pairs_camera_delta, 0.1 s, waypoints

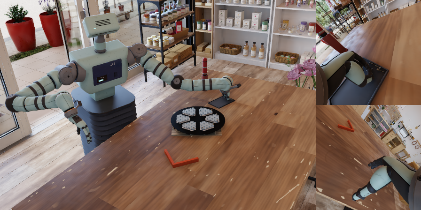R -356 153 1559, 7 88 48, 70 29 -65, 81, tips 13 -11 103, 18 87 105, 3 89 105. L 450 -32 2090, 33 82 47, 22 42 -88, 0, tips 15 -34 90, 16 -45 91, 6 -38 53. Base. Camera 1007, -7 -87 -48

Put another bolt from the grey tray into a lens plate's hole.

R: position x=+0 y=+0 z=+0 thumb thumb_x=+0 thumb_y=+0 thumb_z=+0 index index_x=+0 index_y=+1 index_z=-1 middle middle_x=+0 middle_y=+0 middle_z=+0 | L: position x=+0 y=-6 z=-3 rotation rx=+0.1 ry=+0.5 rz=+1.2 grip=+1 thumb thumb_x=+0 thumb_y=-2 thumb_z=-1 index index_x=+0 index_y=+2 index_z=-1 middle middle_x=+0 middle_y=+0 middle_z=+1 | base forward=+0 left=+1 turn_left=+0.0
